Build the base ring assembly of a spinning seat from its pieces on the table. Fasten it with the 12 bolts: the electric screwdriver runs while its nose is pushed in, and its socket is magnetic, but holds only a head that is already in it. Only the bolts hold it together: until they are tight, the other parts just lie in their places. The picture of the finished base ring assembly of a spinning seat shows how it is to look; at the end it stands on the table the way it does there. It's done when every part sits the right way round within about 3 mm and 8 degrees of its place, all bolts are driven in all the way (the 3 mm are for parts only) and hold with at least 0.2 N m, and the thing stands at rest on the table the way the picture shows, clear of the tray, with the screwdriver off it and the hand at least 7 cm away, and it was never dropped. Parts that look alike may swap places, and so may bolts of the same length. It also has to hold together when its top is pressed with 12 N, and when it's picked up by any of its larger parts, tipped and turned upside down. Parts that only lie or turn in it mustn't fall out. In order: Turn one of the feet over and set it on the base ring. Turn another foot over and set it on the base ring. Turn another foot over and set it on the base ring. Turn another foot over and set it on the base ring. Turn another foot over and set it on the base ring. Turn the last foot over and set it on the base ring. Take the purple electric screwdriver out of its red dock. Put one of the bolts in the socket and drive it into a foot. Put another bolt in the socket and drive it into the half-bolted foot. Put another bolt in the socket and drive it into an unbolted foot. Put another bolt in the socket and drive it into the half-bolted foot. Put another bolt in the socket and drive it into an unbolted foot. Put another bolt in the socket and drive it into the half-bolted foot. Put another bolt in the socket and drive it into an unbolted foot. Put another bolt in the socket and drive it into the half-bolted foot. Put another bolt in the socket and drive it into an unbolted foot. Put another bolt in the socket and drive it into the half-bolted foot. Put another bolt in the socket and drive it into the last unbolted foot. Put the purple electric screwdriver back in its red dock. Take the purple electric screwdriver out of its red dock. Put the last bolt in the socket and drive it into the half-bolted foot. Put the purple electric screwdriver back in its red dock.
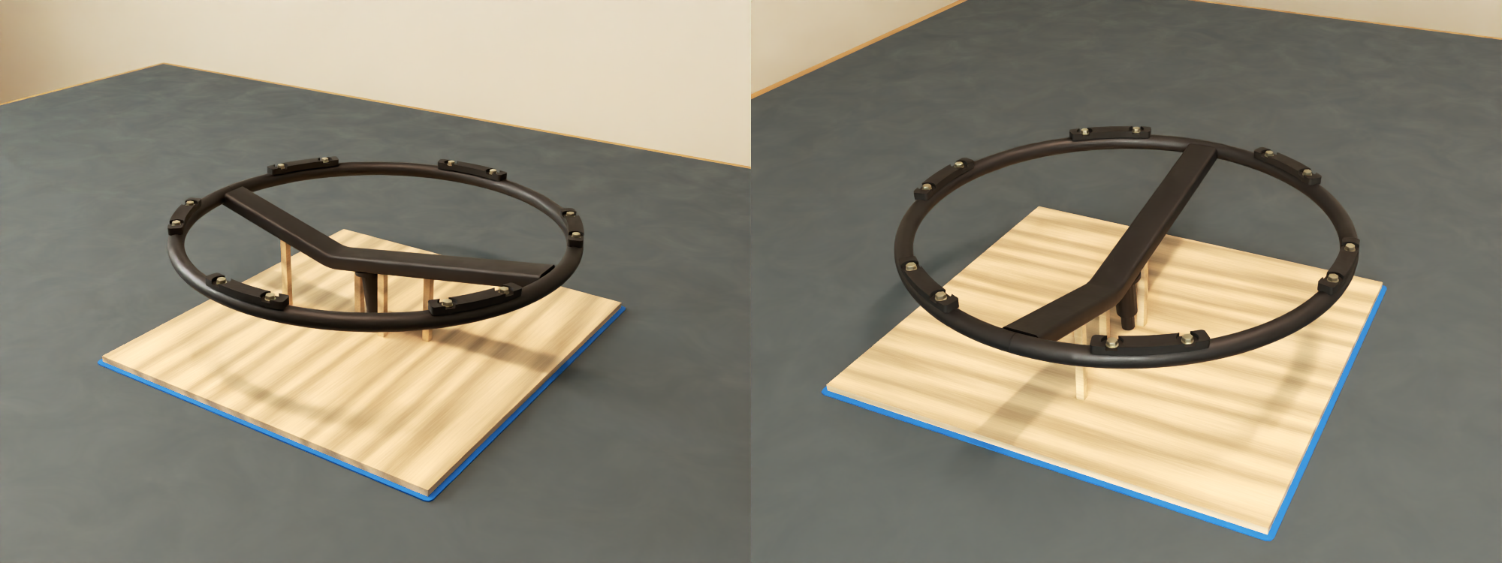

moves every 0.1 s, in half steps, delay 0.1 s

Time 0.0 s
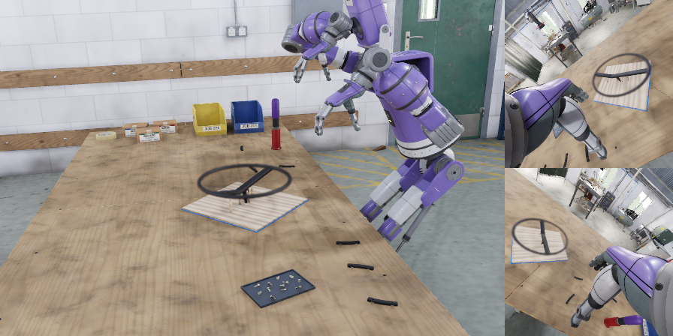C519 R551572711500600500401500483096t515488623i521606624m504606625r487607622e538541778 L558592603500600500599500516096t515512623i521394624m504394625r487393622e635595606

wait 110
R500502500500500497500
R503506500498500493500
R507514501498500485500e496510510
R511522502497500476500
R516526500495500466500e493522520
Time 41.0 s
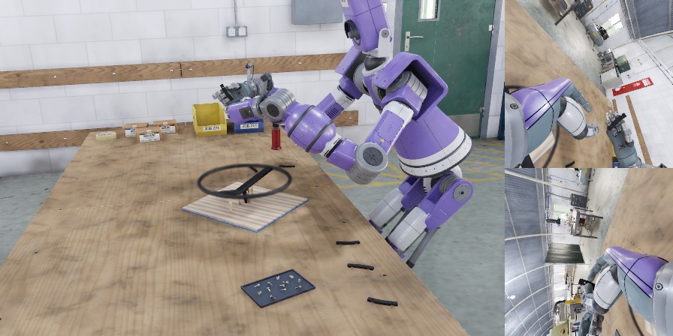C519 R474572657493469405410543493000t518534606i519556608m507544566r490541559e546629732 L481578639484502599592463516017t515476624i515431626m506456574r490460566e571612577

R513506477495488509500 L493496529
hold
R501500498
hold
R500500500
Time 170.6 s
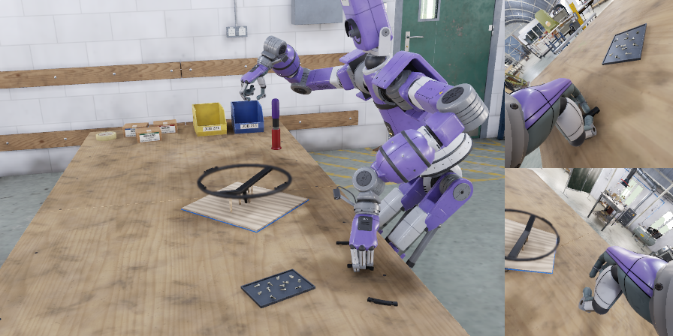C519 R495592716500600500410500457013t518527607i517567608m506543574r490540566e547585781 L560663524500600500524500597000t518465606i519444608m506457571r490460563e626569551

Lm500500497r500500497
Lm500500497r500499498
Lm500499498
Lr500499499
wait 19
Ri500501501
Rt500496506i499506508
Rt500483516i497520516
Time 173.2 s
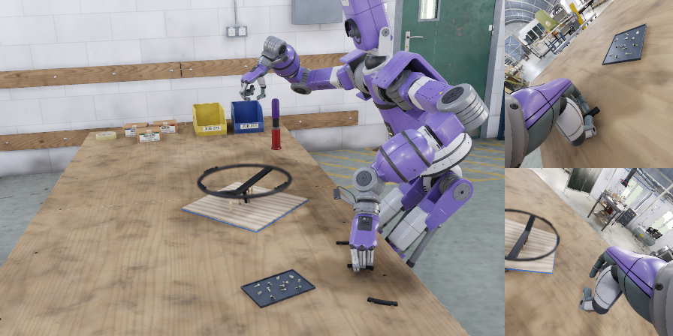C519 R495592716500600500410500457013t518527607i517567609m506543574r490540566e547585781 L560663524500600500524500597001t518465606i518444608m507456566r490458559e626569551

Rt499470517i498532514
Rt499468509i500527506
Rt498477501i501514500
Rt498489498i501507498
Ri500504499
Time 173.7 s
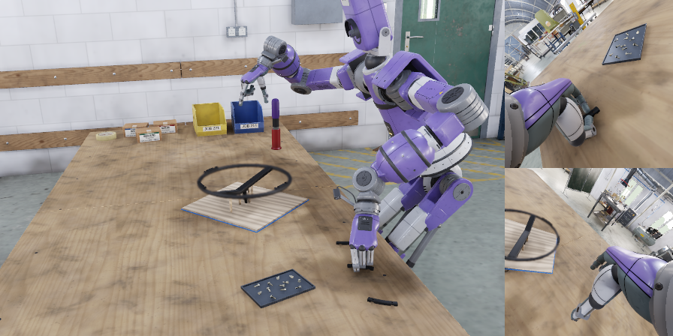C519 R495592716500600500410500457068t516489624i515602625m506543574r490540566e547585781 L560663524500600500524500597001t518465606i518444608m507456566r490458559e626569551

hold
hold
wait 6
R498500496494500498500t500510502i500489502 L500496500
R492502488487502494500t500516502i500483502 L498488499
R484506476472506489500t500515501i500484501 L498474499
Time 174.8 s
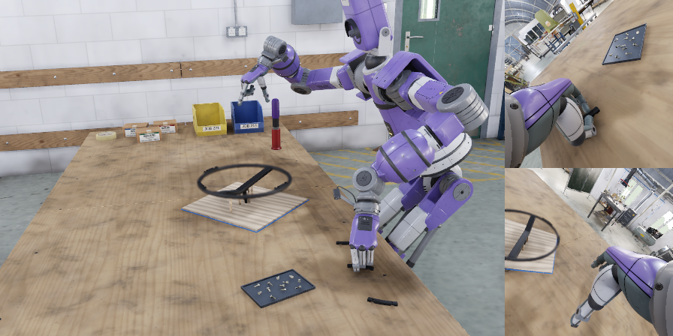C519 R494592715501600497410500457063t515493624i515599625m506543574r490540566e547586781 L560663524500600500524500597001t517465606i518444608m507456566r490458559e627568551

R473512461456508480500t500510500i500489500 L500464500
R468514448445510475500t500509500i500489500 L502446501
R468514443440514471500t500512500i500488500 L502424501
R469512441439516470500i500489500 L494408510506500502500
R469510444440518468500t500509500i500490500 L482404527510504506500i501504498
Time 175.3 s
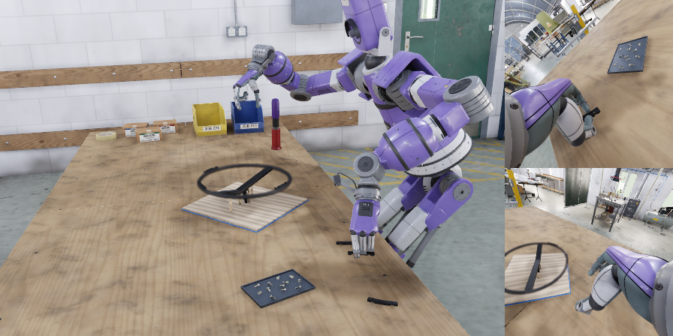C519 R489594703516591461407501464036t515510625i515579626m506543574r490540566e546593777 L560651524500600500524500597001t517465606i518444608m507456566r490458559e631563552

R470512447443518468500t500508500i500494500 L469414547516508509500t501497499
R472516446441520467500t500499500i500498500 L459424565519510512500
R474518448443522465500t500504499i500493499m500500498r500500499 L455436575523510513500
R472516446444524464500t500505499i500493499m500500497r500500497 L454438579525510514500e506506500
R474514445445524462500m500500497 L454440579525510514500
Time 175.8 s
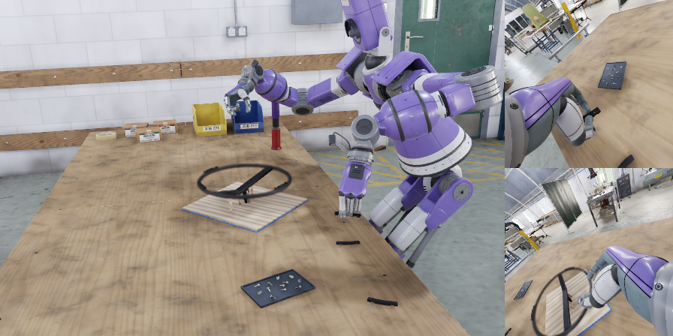C519 R481596686527547416404516478020t515520624i515568625m506543573r490540565e547609767 L551629540491598516531488594001t518466606i519444608m507456566r490458559e637558555

R477512445448524462500t500504499m500500497r500500497 L454442577524510515500
R480514437454522465500t500501500i500505500m500500502r500500503 L452446575525512514500
R487508433464518474500m500500502 L451450574525512514500
R493506438478512483500r500500503 L448454574526510515500
R500504455m500500502 L447454576525510517500
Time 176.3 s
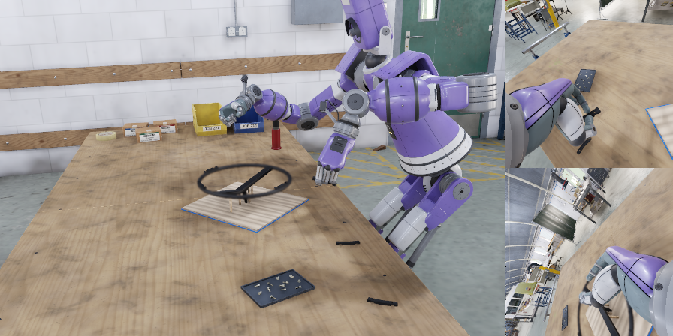C519 R476597672519505402408535484016t515525624i516568625m507543572r490540565e549619758 L540615558482592535541475587001t518466606i519444608m507456566r490458559e634560554

R503502476 L445456577525510517500
R502500491 L444458582526512515500
L446462583526512515500
L444466584525512517500
L444470584527512518500
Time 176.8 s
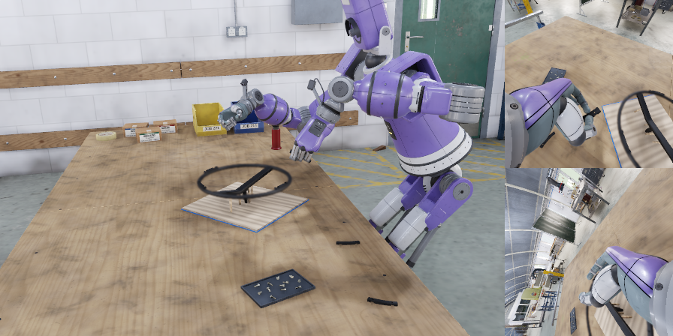C519 R476598665516501401408537485017t515524624i515570625m507543574r490540566e548621754 L524603582474577559555462574001t518466606i519444608m507456566r490458559e621567551

R500500500 L447472581528512517500
L444474584528512517500
L441478589528512517500
L441482589527512518500
L442486590527512518500
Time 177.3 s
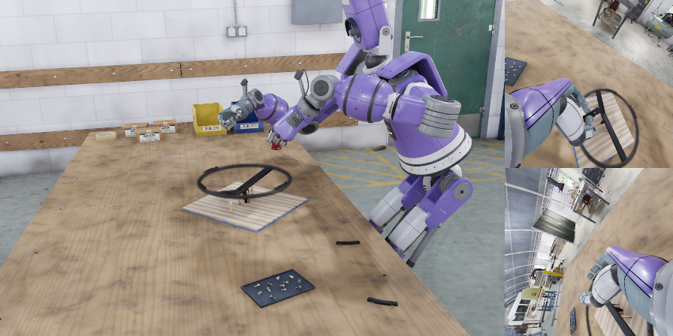C519 R476598665516501401408537485017t515524624i515570625m507543574r490540566e548621754 L509595605472556578568455557001t518466606i519444608m507456566r490458559e605576551

L445490587527512518500e434534514
L442494590528512517500
L439498590528510517500
L438502592528510517500
L438506592528512519500
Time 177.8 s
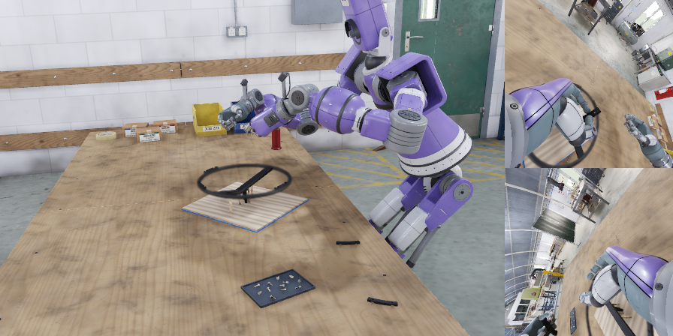C519 R476598665516501401408537485017t515524624i515570625m507543574r490540566e548622754 L494592629475532591580454538001t518466606i519444608m507456566r490458559e587587557

L439510590528512519500
L440510586528510517500e437550551
L443508583526510515500
L452506570521508513500
L465506549513504509500
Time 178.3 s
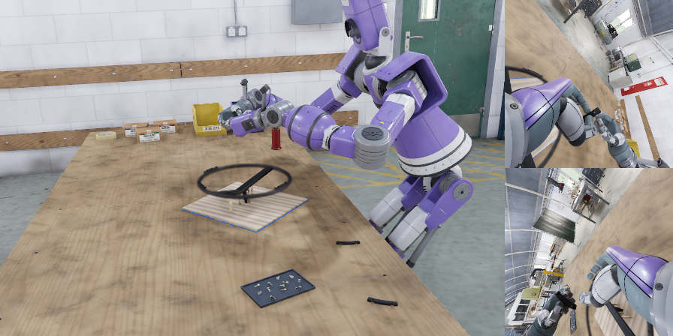C519 R476598665516501401408537485017t515524624i515570625m507543574r490540566e548622754 L480593652483505598590460518001t518466606i519444608m507456566r490458559e570600570

L480502523508502507500
L492502509
hold
hold
hold
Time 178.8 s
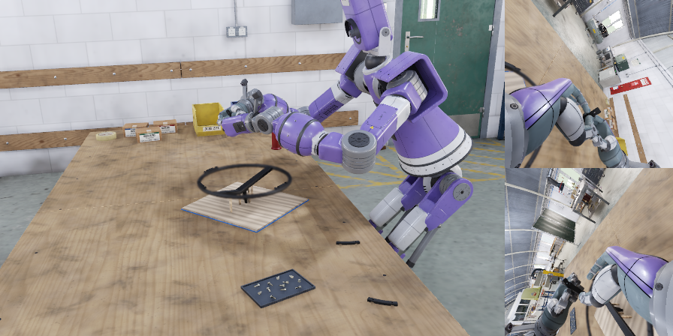C519 R476598665517501401408537485017t515524624i515570625m507543574r490540566e548622754 L476593657484500599592463515001t518466606i519444608m507456566r490458559e568602573

hold
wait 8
Li500503499
hold
hold
hold
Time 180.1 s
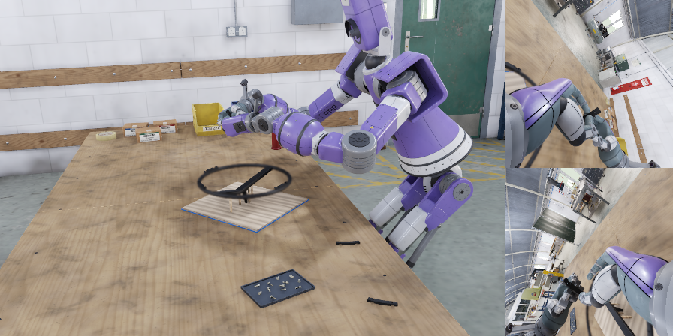C519 R476598665517501401408537485017t515524624i515570625m507543574r490540566e548622754 L476593657484500599592463515001t518466606i519444608m507456566r490458559e568602573

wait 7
Lt500496498
hold
hold
hold
hold
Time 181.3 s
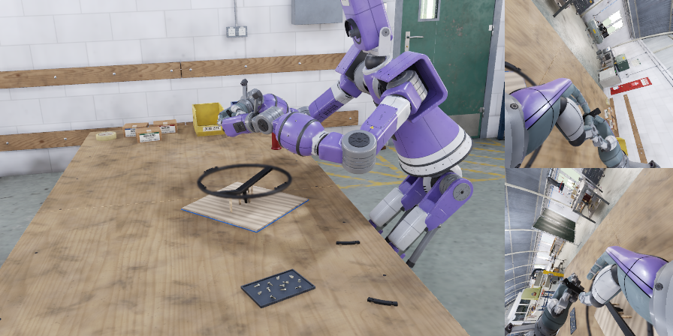C519 R476598665517501401408537485017t515524624i515570625m507543574r490540566e548622754 L476593657484500599592463515001t518465606i519444608m507456566r490458559e568602573

hold
Li501503498
Lt500497499
R501500498497500500500
R504500490493502502500
R504500480490502505500
R505500470486502507500
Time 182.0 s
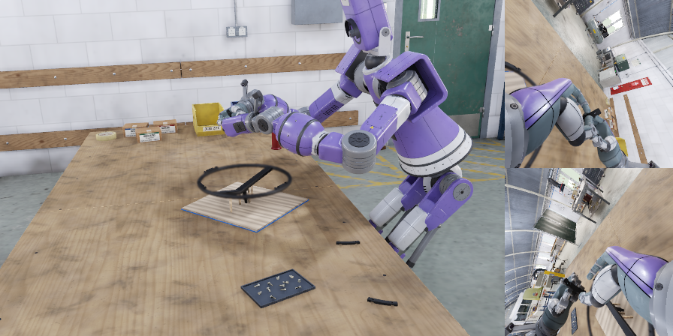C519 R477598664516498401408536484017t515524624i515570625m507543574r490540566e549624752 L476593657484500599592463515001t518466606i519444608m507456566r490458559e568602573

R505500470485504505500
R505500473489502504500
R504498480
R503498484499500502500
R502500489
